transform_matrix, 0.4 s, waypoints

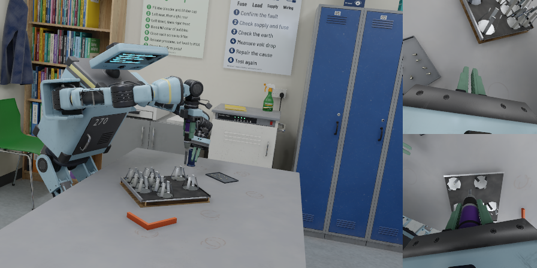R 576 -12 258, 0 1 -100, 90 -44 0, 33. L 485 243 80, 16 -64 -75, -92 -37 12, 8. Base. Camera 1483 -1687 649, -44 88 -20, 88 47 11
right matrix: 0.439 0.899 0.004 0.576 0.899 -0.439 0.006 -0.012 0.007 0.001 -1.000 0.258; gripper: 0.033
left matrix: 0.351 -0.923 0.157 0.485 -0.674 -0.365 -0.643 0.243 0.651 0.120 -0.750 0.080; gripper: 0.008
base: 0.000 0.000 0.000

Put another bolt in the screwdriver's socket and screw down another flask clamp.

right matrix: 0.578 0.816 0.011 0.624 0.816 -0.578 0.002 -0.035 0.008 0.008 -1.000 0.232; gripper: 0.000
left matrix: 0.480 -0.874 0.068 0.546 -0.832 -0.479 -0.280 0.302 0.278 0.078 -0.957 0.063; gripper: 0.009
